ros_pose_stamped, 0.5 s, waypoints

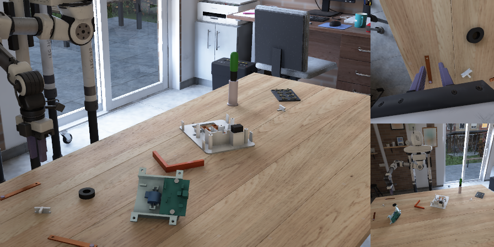R 532 -429 102, 0 1 -100, 100 4 0, 32. Base. Camera 1749 -1290 779, -57 73 -37, 79 61 0
pose: {position: {x: 0.5323, y: -0.4290, z: 0.1021}, orientation: {x: -0.693, y: -0.721, z: -0.003, w: 0.002}}
gripper: {position: 0.0323}
base: {forward: 0.0000, left: 0.0000, turn_left: 0.000}

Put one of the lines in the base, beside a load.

pose: {position: {x: 0.5065, y: -0.4992, z: 0.0805}, orientation: {x: -0.736, y: -0.676, z: 0.001, w: 0.001}}
base: {forward: 0.0001, left: 0.0001, turn_left: 0.000}
